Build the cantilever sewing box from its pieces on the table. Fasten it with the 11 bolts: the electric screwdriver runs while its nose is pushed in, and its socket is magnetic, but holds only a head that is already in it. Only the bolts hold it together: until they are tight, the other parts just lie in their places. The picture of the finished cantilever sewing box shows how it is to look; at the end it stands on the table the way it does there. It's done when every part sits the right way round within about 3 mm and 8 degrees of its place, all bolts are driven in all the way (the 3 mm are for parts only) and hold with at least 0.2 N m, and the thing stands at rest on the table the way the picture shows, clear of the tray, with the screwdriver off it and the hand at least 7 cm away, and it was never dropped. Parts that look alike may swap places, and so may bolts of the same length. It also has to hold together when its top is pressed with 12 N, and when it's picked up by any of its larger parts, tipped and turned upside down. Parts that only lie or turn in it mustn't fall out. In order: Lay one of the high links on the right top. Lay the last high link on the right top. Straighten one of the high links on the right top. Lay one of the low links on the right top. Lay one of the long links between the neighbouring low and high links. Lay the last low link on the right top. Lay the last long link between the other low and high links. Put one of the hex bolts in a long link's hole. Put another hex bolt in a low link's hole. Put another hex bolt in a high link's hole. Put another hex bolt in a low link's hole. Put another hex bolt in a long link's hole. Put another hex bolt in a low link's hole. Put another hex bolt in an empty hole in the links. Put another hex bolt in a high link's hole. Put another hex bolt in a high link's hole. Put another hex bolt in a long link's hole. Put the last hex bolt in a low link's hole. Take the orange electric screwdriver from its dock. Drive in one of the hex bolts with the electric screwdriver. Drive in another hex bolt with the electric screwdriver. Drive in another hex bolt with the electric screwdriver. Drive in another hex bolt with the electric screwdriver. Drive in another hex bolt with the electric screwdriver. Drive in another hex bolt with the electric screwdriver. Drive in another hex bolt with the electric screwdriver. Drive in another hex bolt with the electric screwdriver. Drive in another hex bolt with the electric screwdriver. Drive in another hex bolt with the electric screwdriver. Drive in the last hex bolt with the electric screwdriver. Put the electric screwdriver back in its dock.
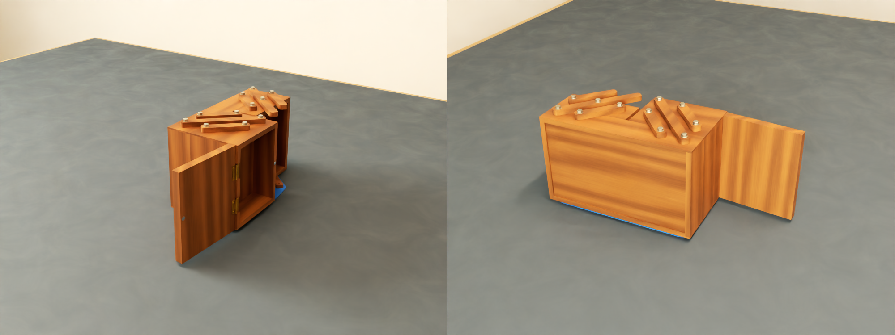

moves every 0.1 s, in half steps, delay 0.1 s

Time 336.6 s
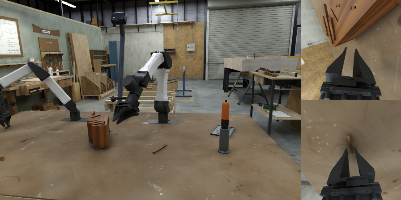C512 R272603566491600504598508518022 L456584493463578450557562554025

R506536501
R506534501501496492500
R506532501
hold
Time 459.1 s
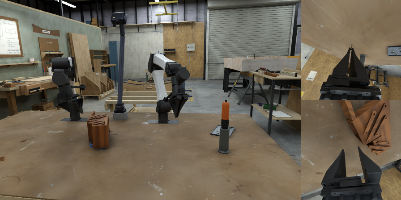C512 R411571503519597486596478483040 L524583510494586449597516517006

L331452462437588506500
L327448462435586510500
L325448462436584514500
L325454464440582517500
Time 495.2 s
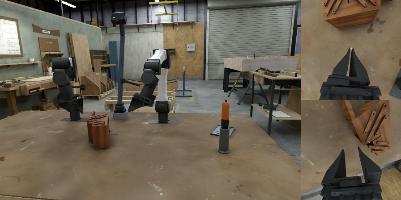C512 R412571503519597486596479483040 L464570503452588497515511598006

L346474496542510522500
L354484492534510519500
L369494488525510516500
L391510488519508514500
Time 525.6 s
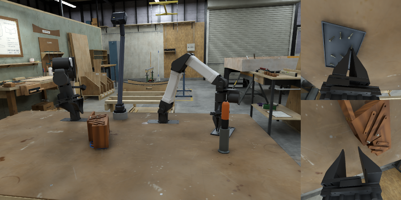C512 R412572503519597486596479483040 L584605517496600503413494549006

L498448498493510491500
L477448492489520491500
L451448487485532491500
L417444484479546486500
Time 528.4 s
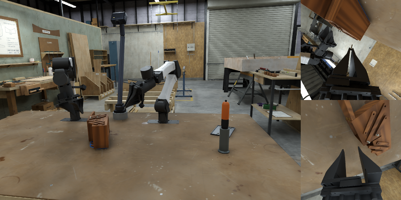C512 R412572503519597486596479483040 L458568512421535449560528425006

L328444494426564513500
L344464495439554512500
L368480494453542512500
L404498495465530509500
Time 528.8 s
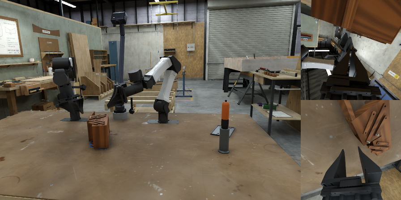C512 R412572503519597486596479483040 L439570514411526464540513410006

L438516500477522506500
L463522505486514505500
L479522506490510503500
L489522507
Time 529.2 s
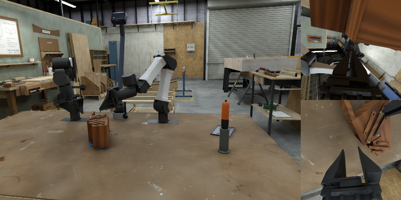C512 R412572503519597486596479483040 L432573513408523469534508406006

L495524510496506500500
L497522510
hold
hold
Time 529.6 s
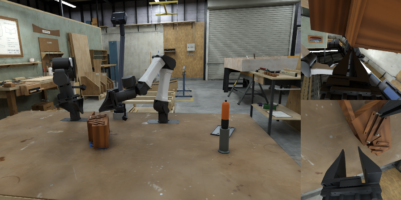C512 R412572503519597486596479483040 L432575513408523469533507406006

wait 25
L497512508500504498500
L496506504504502502500
L494500497508498505500
L494498497509498507500
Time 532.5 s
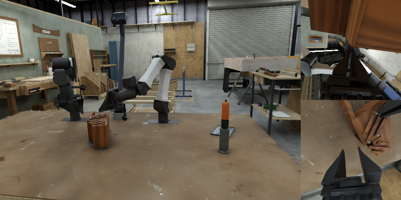C512 R412572503519597486596479483040 L432575513408522469533507406006

L494498497
hold
L492498499
L494502499504500502500
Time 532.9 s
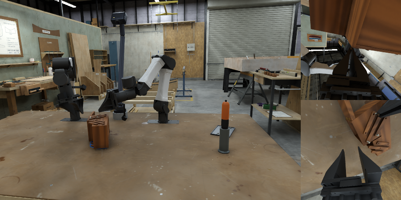C512 R412572503519597486596479483040 L432575513408522468534510407006

L494506499
L496512500504500498500
L498514498
L501514494502498496500
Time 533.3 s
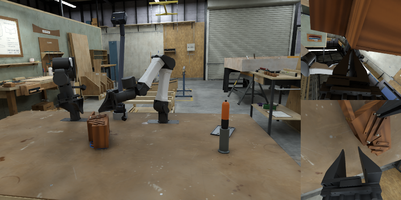C512 R412572503519597486596479483040 L431576513408523469534511407006

L501512492502496498500
L498510500502500498500
L497510510504506498500
L495510512
L497510510
L500512500504500498500
L505514488502494496500
L505514486502492496500
L503516490
L498516500504500496500
L495516508504504498500
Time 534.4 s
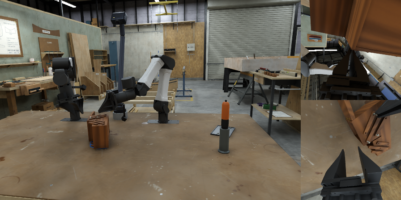C512 R412572503519597486596479483040 L431576513408523469534511407006

L497520506506504497500
L502520504507500495500
L502518502
hold
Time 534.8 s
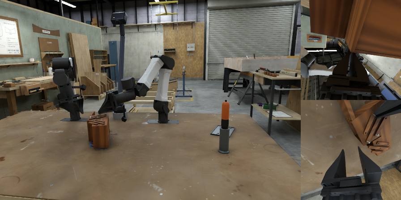C512 R412572503519597486596479483040 L431577513408524469534511407006

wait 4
L502510500504500496500
L500502500500500500500
L498496500498500502514
L498496500498500502508
hold
hold
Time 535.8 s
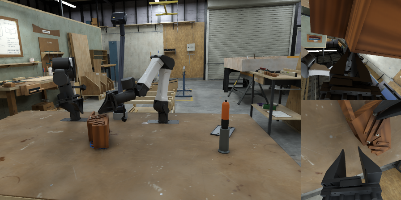C512 R412572503519597486596479483040 L431577513408524469534511407014

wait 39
L498486500498500504500
L500474500495500506500
L500466500493500507500
L500460500491500507500
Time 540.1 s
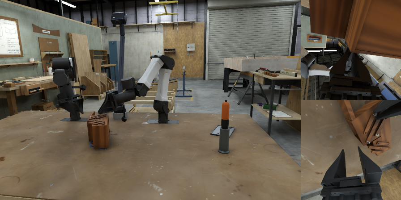C512 R412572503519597486596479483040 L431576513408523469534511407014

L506464499494498503500
L515474493496496496500
L536492497503494488500
L562508504508492481500
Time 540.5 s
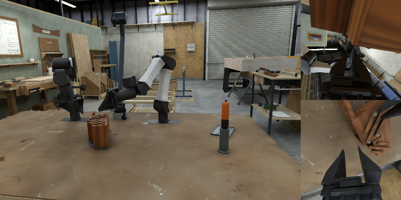C512 R412572503519597486596479483040 L433574514408523468535510407014

L594510501508486479500
L623510497508480479505
L647522500508472477500
L662544505513468473500
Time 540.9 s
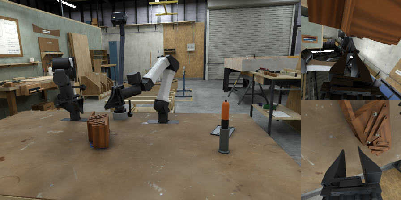C512 R412572503519597486596479483040 L448570510414526457546507412019

L670562506517462469497
L675572502519456468500
L673572502519452468500
L670570506521450470500
